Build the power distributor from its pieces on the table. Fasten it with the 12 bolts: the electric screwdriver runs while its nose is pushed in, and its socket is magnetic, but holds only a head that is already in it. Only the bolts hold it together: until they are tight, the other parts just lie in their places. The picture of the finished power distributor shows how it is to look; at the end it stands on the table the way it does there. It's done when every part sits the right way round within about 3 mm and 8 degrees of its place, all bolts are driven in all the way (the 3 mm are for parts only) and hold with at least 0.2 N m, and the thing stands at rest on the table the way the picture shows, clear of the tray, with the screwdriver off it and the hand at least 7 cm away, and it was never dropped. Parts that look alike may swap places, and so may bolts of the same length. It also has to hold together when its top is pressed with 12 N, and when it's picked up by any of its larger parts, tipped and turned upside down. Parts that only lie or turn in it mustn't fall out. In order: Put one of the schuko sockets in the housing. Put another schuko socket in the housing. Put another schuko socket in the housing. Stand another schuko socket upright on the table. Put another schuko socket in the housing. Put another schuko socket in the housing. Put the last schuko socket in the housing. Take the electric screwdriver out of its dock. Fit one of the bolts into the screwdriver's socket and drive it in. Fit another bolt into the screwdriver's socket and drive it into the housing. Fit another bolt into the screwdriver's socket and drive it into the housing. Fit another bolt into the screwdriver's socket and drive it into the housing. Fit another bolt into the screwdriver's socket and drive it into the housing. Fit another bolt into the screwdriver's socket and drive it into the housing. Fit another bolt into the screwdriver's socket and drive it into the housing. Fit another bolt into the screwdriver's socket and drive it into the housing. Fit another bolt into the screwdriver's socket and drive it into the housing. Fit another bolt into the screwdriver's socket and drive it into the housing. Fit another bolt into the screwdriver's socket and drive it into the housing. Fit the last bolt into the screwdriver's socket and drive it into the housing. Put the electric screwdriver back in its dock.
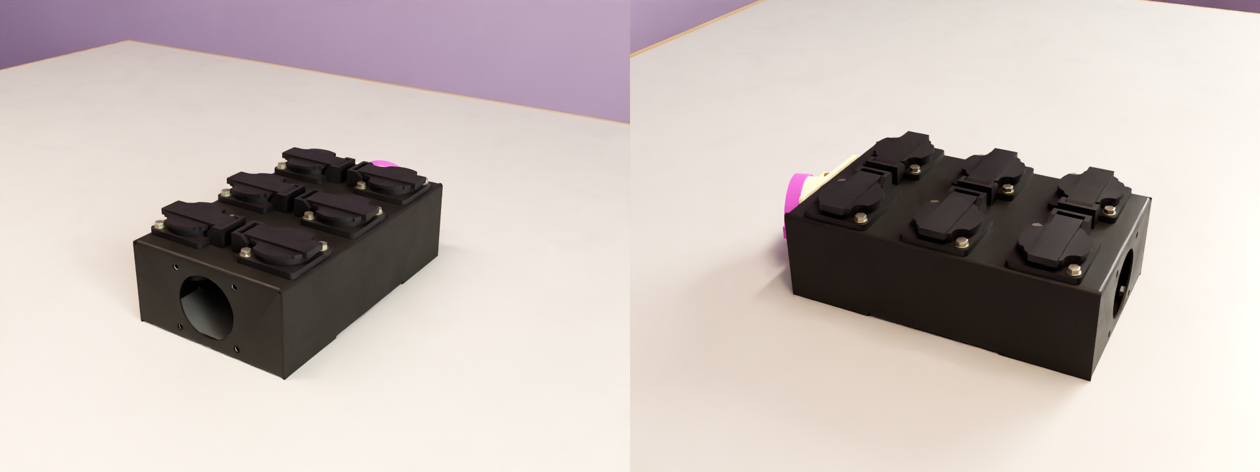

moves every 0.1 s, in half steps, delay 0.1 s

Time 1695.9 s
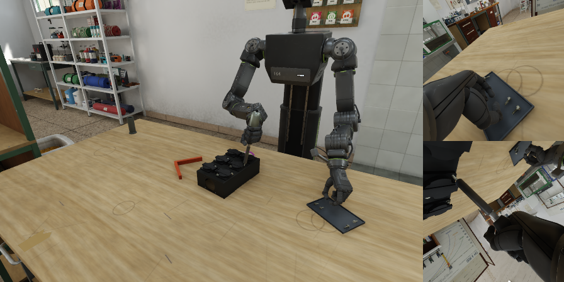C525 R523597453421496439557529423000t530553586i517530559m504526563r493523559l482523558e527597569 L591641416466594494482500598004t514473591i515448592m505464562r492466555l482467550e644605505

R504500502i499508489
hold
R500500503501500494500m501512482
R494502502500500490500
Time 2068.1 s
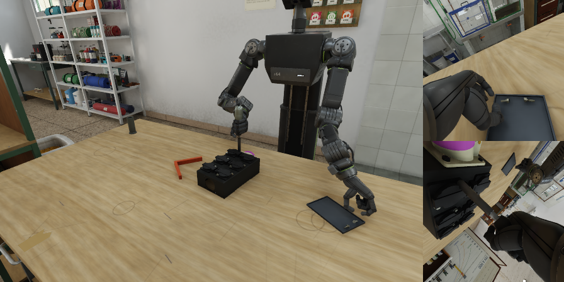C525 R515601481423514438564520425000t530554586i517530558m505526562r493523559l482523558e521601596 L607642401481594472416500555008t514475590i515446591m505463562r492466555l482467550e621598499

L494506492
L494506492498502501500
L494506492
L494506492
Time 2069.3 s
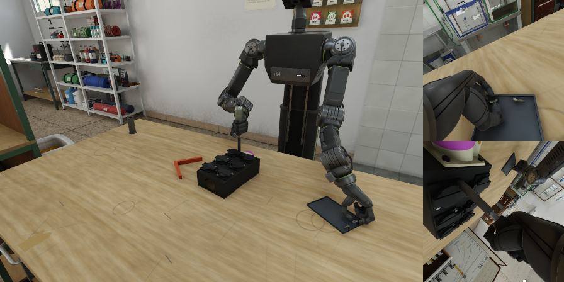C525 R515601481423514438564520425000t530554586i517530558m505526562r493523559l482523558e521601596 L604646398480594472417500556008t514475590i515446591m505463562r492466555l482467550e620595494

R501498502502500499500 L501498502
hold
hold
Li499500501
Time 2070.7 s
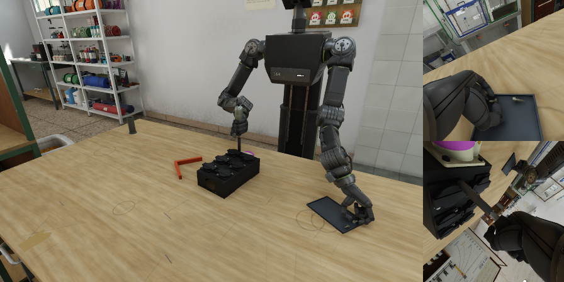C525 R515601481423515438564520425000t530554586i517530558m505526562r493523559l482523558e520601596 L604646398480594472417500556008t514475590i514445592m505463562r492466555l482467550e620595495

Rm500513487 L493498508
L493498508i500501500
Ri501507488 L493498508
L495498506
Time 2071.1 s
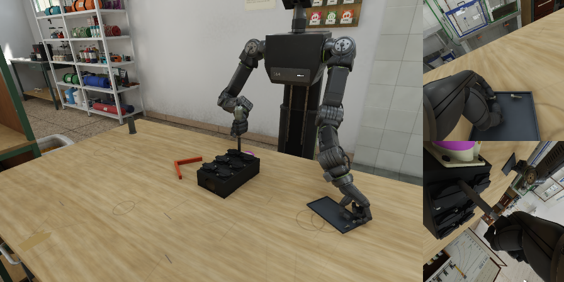C525 R515601481423515438564520426000t530554586i517530558m505526562r493523559l482523558e520601596 L603646399480594472417500556008t514475590i514445592m505463562r492466555l482467550e619595495

L495498506
L495498506
L493500508
L493500508
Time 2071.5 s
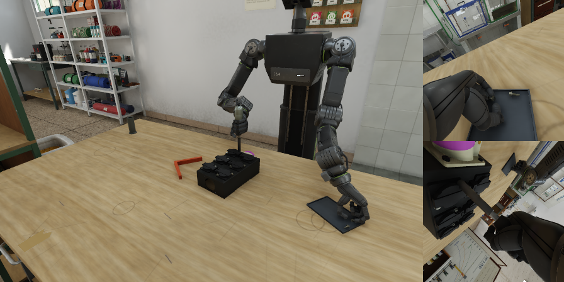C525 R515601481423515438564520426000t530553586i517530558m505526562r493523559l482523558e520601596 L602646400480594472417500556008t514475590i515446592m505463562r492466555l482467550e619595496

L495500506
hold
hold
hold
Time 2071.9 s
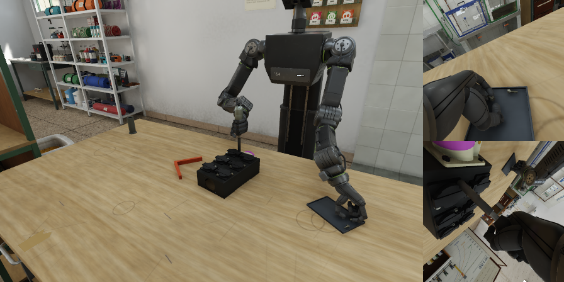C525 R515601481423515438564520426000t530553586i517530558m505526562r493523559l482523558e520601596 L601647400480594472417500556008t514475590i515446592m505463562r492466555l482467550e618595496

hold
Rm499513487
hold
Ri500507488
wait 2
L504490505t500499500i500502499
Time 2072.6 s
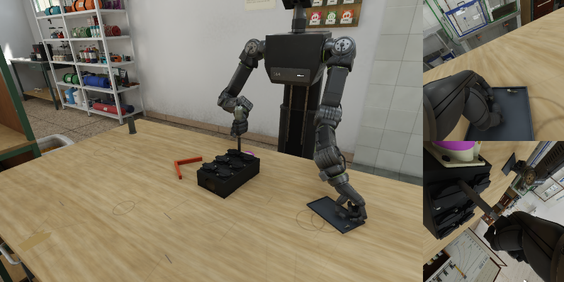C525 R515601481423515438564520426000t530554586i517530558m504526562r493523559l482523558e520601596 L601647400480594472417500556008t514475590i515446592m505463562r492466555l482467550e618595496

L509476508t501496499i501504498m500500499r500500499l501500498
L516466515t501492497i501508496m500500497r500500498
L524466522t501488494i502512494r500500497
L522472523t501488495i502511495m500500497l501500498
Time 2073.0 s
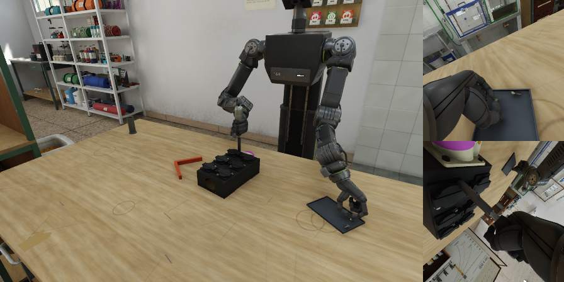C525 R515601481423515438564520426000t530554586i517530558m504526562r493523559l482523558e520601596 L603642403480594472417499556000t515466586i516456587m506463559r492466553l483467548e619598499

Lt501493497i501506498m500500497r500500498
Lt499507504i498493505m500500502r500500502l500500501
L502498503m500500502r500500502
hold
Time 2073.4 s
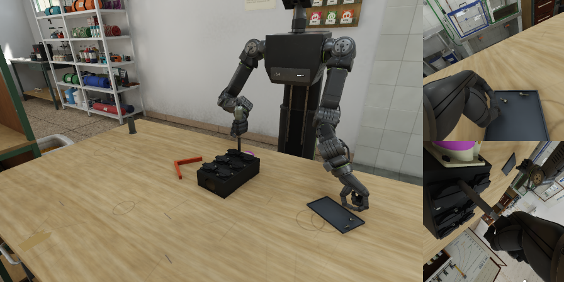C525 R515601481423515438564520425000t530554586i517530558m504526562r493523559l482523558e521601596 L604641404480594472417499556000t514470589i515451591m506463560r492466554l483467548e620599502

Lm500500502r500500502l500500501
Li500499500l500500501
hold
Lm500500501
hold
hold
Rm500513487
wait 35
L503498500500504500500
L504498499500514500500
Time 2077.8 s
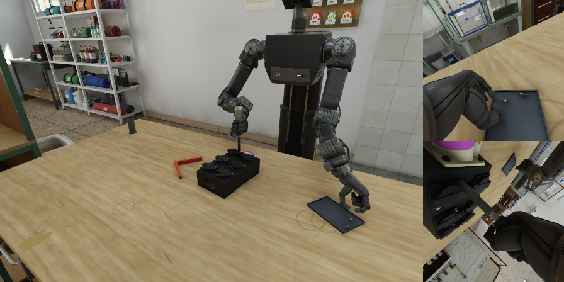C525 R515601481423515438564520425000t530554586i517530558m505526562r493523559l482523558e520601596 L604641404480594472417500556004t514473590i515449592m506463562r492466555l482467550e620599502

L506496495500530500500
L511496492498550501500e560518500
L512496489498566501500e600518488
R501498502500500500500 L512496489498578501500e618512477
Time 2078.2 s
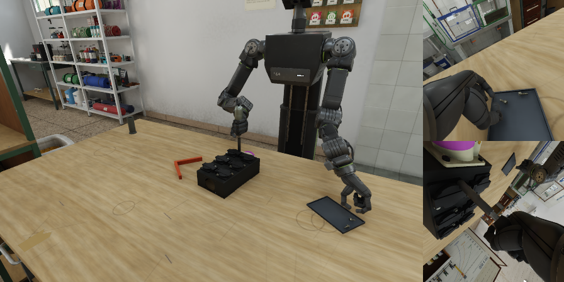C525 R515601481423515438564520426000t530554586i517530558m505526562r493523559l482523558e521601596 L605640403475594476430500571004t514473590i515449592m506463562r492466555l482467550e628602502

L512496489500582500500
Ri501507488 L509498488501584502500
L508496487501584502500
L509496486500584503500
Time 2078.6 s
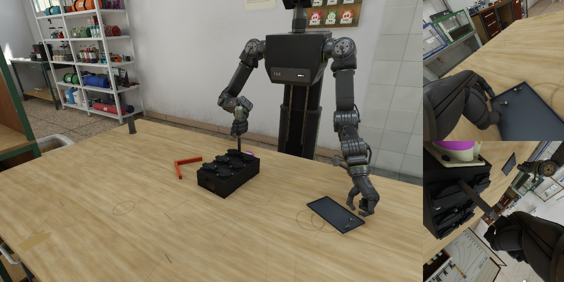C525 R515601481423515438564520426000t530553586i517530558m505526562r493523559l482523558e520601596 L606640401467594492475499597004t514473590i515449592m506463562r492466555l482467550e645601497

L511496484500582503500
L512496486500582503500
L512494486500578503500
L509492488498564501500
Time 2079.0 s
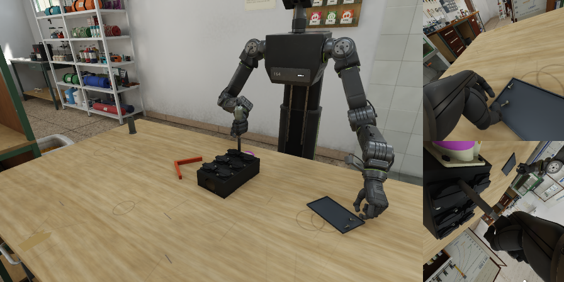C525 R515601481423515438564520426000t530553586i517530558m505526562r493523559l482523558e520601596 L607640399466594506517499599004t514473590i515449592m506463562r492466555l482467550e653594488

L506492491498548501500
L503496498498528501500
L502500499501514502500
hold
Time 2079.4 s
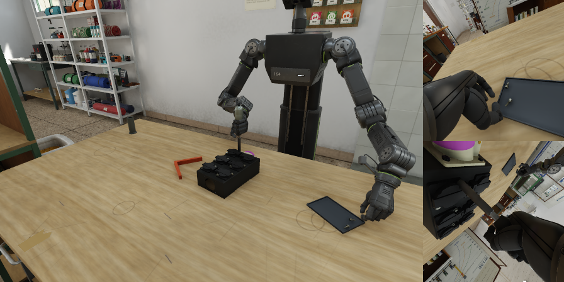C525 R515601481423515438564520426000t530553586i517530558m505526562r493523559l482523558e520601596 L608640397468594514542500591004t514473590i515449592m506463562r492466555l482467550e653589482

Rm499513487
hold
hold
Ri500507488
hold
hold
Rl498511479
hold
hold
hold
hold
Rl499511478
hold
Rm500513487r499515486
Rl500512478
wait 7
Rr498514486
hold
Rl498511478
hold
hold
hold
hold
Rr498514486
hold
Ri501507488
Rl499512478
hold
hold
hold
hold
hold
Rl499512478
hold
hold
Ri500507488
hold
hold
L500498503
L498502504
L495504506
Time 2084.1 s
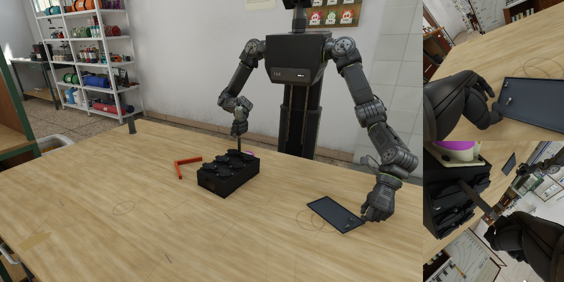C525 R515601481423515438564520426000t530554586i517530558m505526562r493523559l482523558e520601596 L608640397468594516543499590004t514473590i515449592m506463562r492466555l482467550e653588482

L493506508
L492506509
L490508507
L490508507
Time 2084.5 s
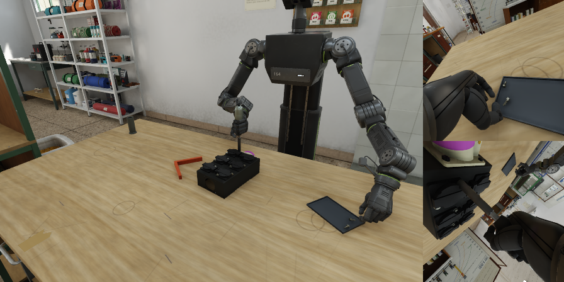C525 R515601481423515438564520426000t530554586i517530558m505526562r493523559l482523558e520601596 L607642398468594516543499590004t514473590i515449592m506463562r492466555l482467550e652589482

L492508506
L493506508
L493508508
L492508509
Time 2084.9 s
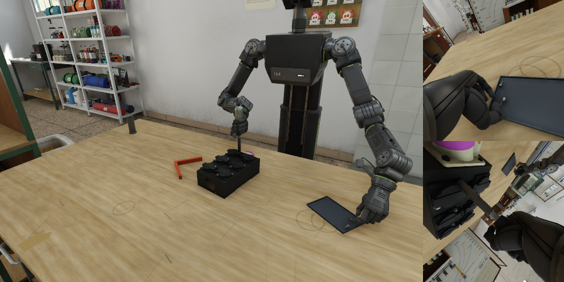C525 R515601481423515438564520426000t530554586i517530558m505526562r493523559l482523558e520601596 L606644399468594516543500590004t514473590i515449592m506463562r492466555l482467550e651589483

L490508507
L490506507
L494506505
L497506502
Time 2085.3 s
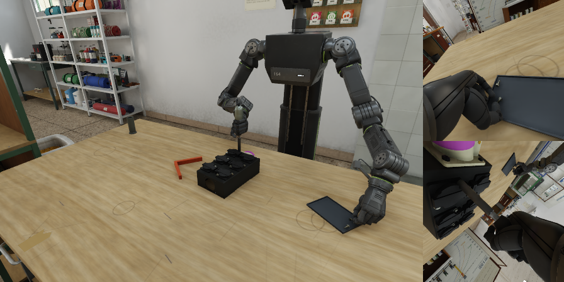C525 R515601481423515438564520426000t530554586i517530558m505526562r493523559l482523558e520601596 L604645400468593516543499590004t514473590i515449592m506463562r492466555l482467550e650590483

L500506503
L500506503497500500500
L500506503
L500506503
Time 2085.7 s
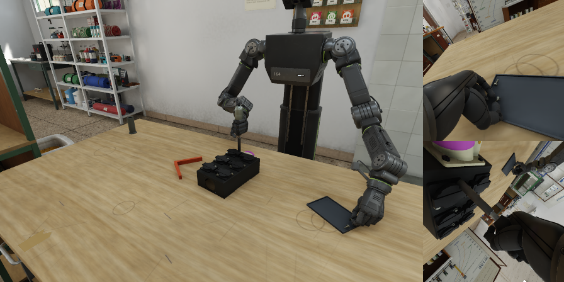C525 R515601481423515438564520426000t530554586i517530558m505526562r493523559l482523558e520601596 L604647400468594515543500590004t514473590i515449592m506463562r492466555l482467550e649590483

L500506503500500500500
L500498503
hold
Rm500514488
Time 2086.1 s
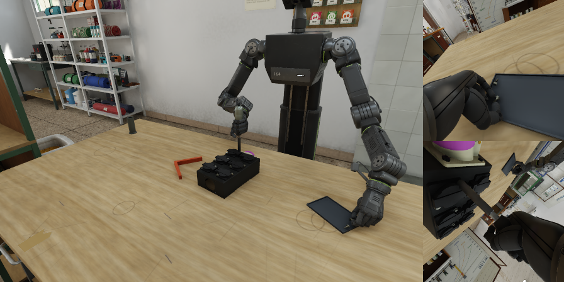C525 R515601481423515438564520425000t530554586i517530558m505526562r493523559l482523558e521601596 L604647400468594515543500590004t514473590i515449591m506463562r492466555l482467550e649590483

hold
hold
hold
hold
Rm500513487
hold
hold
Ri501507488 Li499499501
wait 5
Li500499500
hold
Ri500507488m499513487
hold
Li499499500
hold
hold
hold
hold
L502498503t500498500i500502500
Li500502499
Lt501496498i501504498m500500498r500500498l500499499
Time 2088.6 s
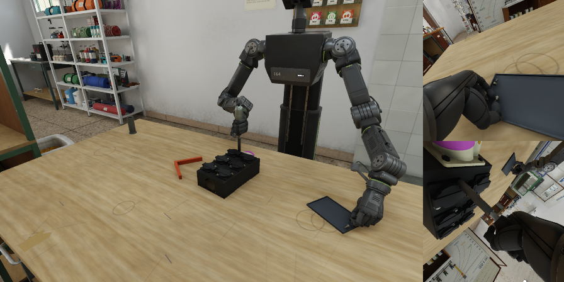C525 R515601481423515438564520426000t530554586i517530558m504526562r493523559l482523558e520601596 L604647400468594515543500590002t514471590i515450591m506463562r492466555l482467550e649590483

Lt501495498i501505498m500500497l500500498
L500498503r500500497l501500498
Lt500497499i500503499m500500497l501500498
Lt500497499i500502499m500500497r500500498l501500498
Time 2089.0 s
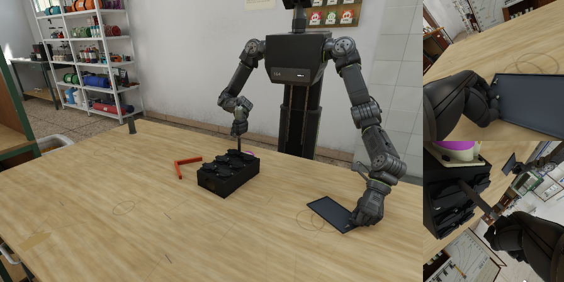C525 R515601481423515438564520426000t530554586i517530558m504526562r493523559l482523558e520601596 L604647400468594515543500590000t515467589i516454590m506463559r492466553l483467548e649590483

Li500503499r500500498l500500498
Lm500500497r500500498l500500498
Lt500497499r500500498l500500498
Lm500500498r500500498l500500498
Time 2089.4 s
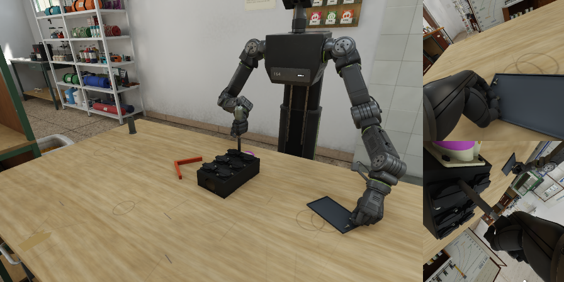C525 R515601481423515438564520426000t530554586i517530558m504526562r493523559l482523558e520601596 L604647400468594515543500590000t515467589i516454590m506463555r492467550l483467545e649590483

Lt500499500i500501501m500500498r500500498
Lt500501501i499498502m500499500r499499500l500499500
Lm500500503r499499502l500499502
Lt500502501m500500505r500499504l500500503
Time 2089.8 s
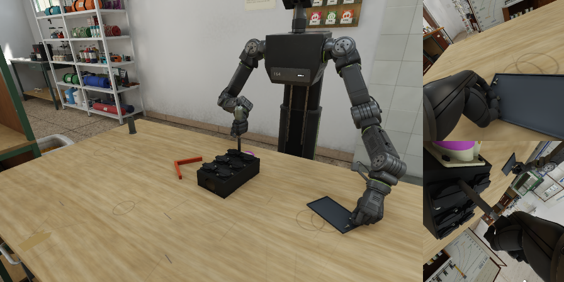C525 R515601481423515438564520426000t530554586i517530558m504526562r493523559l482523558e520601596 L604647400468594515543500590000t515468590i515453592m506463556r491466550l482466545e649590483

Lt500496501i501505500m499501508r500500506l500501505
Li501505500
hold
L500500503t500499498i500502498m500499500
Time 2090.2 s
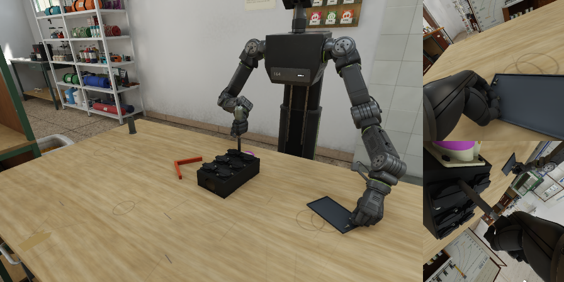C525 R515601481423515438564520426000t530554586i517530558m504526562r493523559l482523558e520601596 L604647400468594515543500590000t515466592i516455593m505464562r492466555l482467550e649590483

Lt501496496i501504496m500500498r500500498l500499499
Lm500500497l500500498
Li501504498m500500497r500500497
Lt500495498i500505498m500500497l500500498
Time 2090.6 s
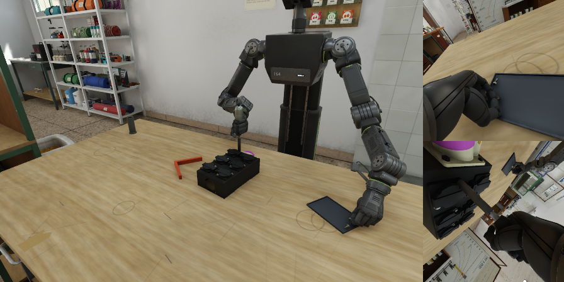C525 R515601481423515438564520426000t530554586i517530558m504526562r493523559l482523558e520601596 L604647400468594515543500590000t515466590i517455591m505464560r492466553l482467548e649590483

Rm500513487 Lm500500497r500500498l501500498
Lr500500498
Lt501495498m500500497r500500498l501499498
Rl499511479 Lr500500498l500500498
Li501506497m500500498r500500498l500500498
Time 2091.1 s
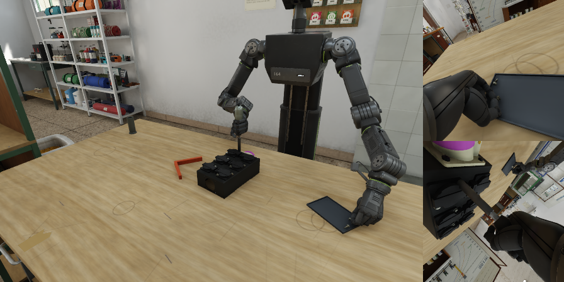C525 R515601481423515438564520426000t530554586i517530558m505526562r493523559l482523558e520601596 L604647400468594515543500590000t515466590i516455592m505464555r492466550l483467545e649590483

Li501505497m500499498r500499498l500500498
Lt501496498r500499498l500499499
L501496502i501504498
L501490502t501497499r500499499l500499500
Ri501507488 L501484502t500497499m500500501r500499500
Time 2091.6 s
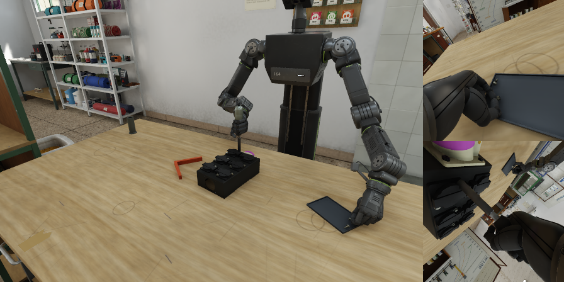C525 R515601481423515438564520426000t530554586i517530558m505526562r493523559l482523558e520601596 L604646400468594515543500590000t515467590i516455592m505463553r492465548l482466543e649590483

L507478500i500503498r500500501l500500501
L516472495m500500502
L524470492r500500501
L526470491l500500501
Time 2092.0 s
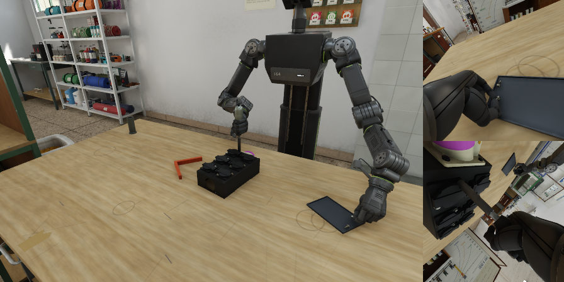C525 R515601481423515438564520426000t530553586i517530558m505526562r493523559l482523558e520601596 L607642398468594515543500590000t515466590i516455592m505463555r492465549l482466544e651590483

L518476494m500500501r500500501
hold
Lt501498499m500500501
L501496502
